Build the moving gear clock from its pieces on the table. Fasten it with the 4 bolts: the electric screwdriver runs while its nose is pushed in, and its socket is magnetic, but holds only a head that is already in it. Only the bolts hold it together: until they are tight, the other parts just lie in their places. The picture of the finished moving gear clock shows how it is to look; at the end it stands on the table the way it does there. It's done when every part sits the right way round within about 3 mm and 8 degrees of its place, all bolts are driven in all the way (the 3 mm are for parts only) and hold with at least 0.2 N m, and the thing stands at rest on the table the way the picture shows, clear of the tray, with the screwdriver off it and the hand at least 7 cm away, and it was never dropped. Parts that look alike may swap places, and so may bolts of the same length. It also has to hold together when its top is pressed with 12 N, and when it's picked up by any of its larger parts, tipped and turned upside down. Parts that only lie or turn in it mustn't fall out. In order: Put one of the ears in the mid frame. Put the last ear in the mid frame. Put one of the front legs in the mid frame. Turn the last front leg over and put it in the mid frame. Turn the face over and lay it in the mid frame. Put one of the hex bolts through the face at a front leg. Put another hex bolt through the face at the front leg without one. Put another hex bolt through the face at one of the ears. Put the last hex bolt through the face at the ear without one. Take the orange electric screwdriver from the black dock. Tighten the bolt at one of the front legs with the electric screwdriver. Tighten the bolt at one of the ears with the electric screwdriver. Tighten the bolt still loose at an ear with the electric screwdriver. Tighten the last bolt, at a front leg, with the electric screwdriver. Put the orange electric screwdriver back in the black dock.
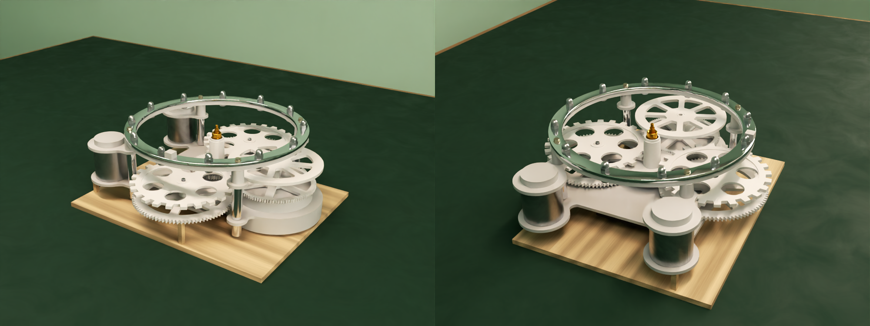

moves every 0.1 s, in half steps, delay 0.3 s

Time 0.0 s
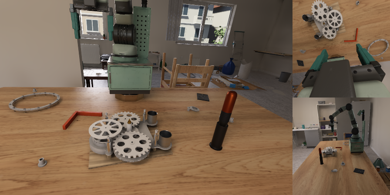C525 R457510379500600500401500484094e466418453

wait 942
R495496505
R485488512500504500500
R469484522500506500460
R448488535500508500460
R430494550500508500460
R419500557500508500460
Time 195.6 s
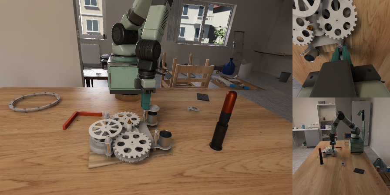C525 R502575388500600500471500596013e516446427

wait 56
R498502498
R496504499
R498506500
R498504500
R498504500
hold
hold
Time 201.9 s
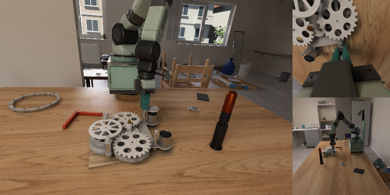C525 R502576388500600500471500596013e515446426

hold
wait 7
R500502500
hold
hold
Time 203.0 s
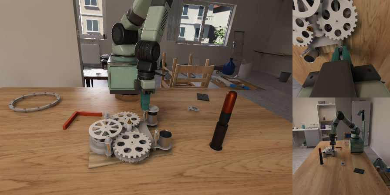C525 R502576388500600500471500596013e515446426

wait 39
R500506500
R500512500
R500514500
R500512500
R498510500
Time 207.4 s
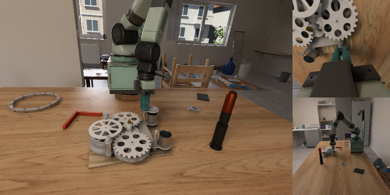C525 R502577388500600500470500596013e515447425

R498512500
R498512500
R498510502
hold
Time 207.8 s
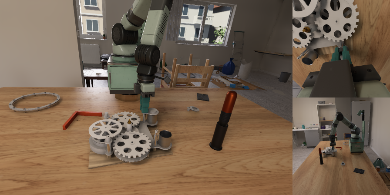C525 R502580388500600500470500596013e515448423

hold
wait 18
R498506500500500500515
R498506500500500500513
hold
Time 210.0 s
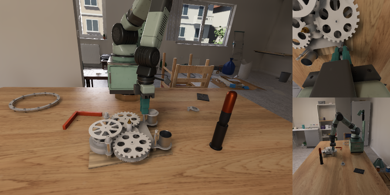C525 R502581388501600500471501596013e514449422

R500500500
hold
hold
hold
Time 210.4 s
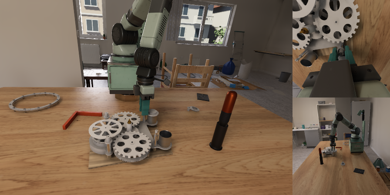C525 R502582388501600500471500596026e514450422

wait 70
R500488500
R500472500500500502540
R503466504501490504500
R507472507499478506500e519486536
R516478512497466510500
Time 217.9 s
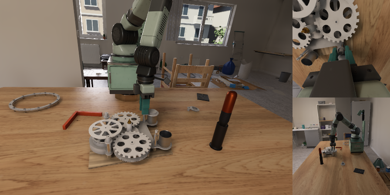C525 R502580388500600500471501596026e514449422

R527480521496454513500
R536482526494448513500
R542486531490446513500
R547490534488444514500
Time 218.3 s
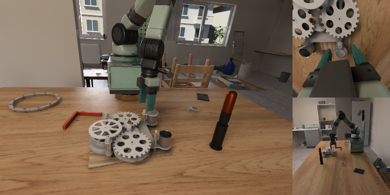C525 R504574390495600498453500588066e518445430

R551494534488444514500
R557496535487444512500
R560498538487444510500
R560502538485444508500
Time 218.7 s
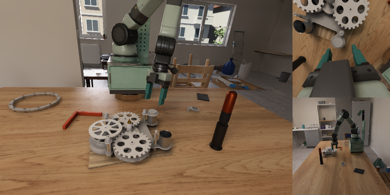C525 R513571397488598486421499562066e524442443

R561504536485444506500
R563506536482444504500
R563506534482446502500
R561506534484446500500
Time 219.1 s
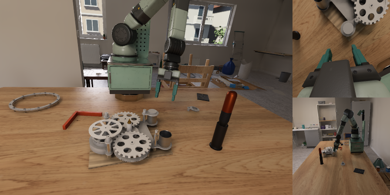C525 R526571405490595471403497524066e530442456

R564506538484444498500
R566508542483444496500
R566512544483444496500
R566514544485444494500
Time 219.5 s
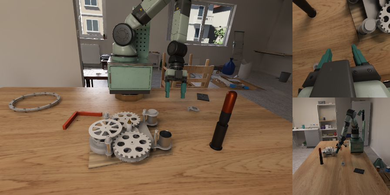C525 R540572412504591458402496483066e533443465

R564516542485446492500
R564520544487444490500
R561522546486442488500
R558524543488444487500
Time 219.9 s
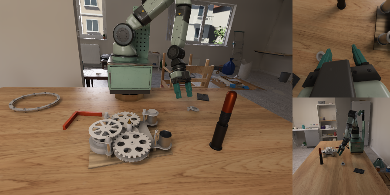C525 R554575421526584453417495445066e537445470

R556528541490444485500
R551536536492446485500
R545542532492450487500
R534544526494460489500
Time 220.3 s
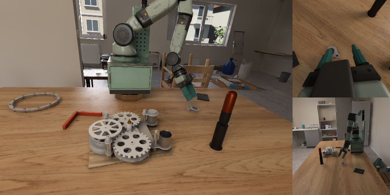C525 R568580431551577461446494416066e543453469

R520544517497466490500
R511538509499478492500e522556483
R504530503
R502520502
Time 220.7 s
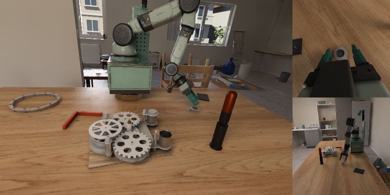C525 R576589438568570478477493403066e550467465

hold
hold
hold
hold
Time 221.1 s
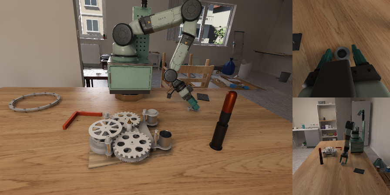C525 R577594438571568483483493402066e554476463

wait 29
R500502500
R502508500
R502514500
R500516500
R500514500
R500508500
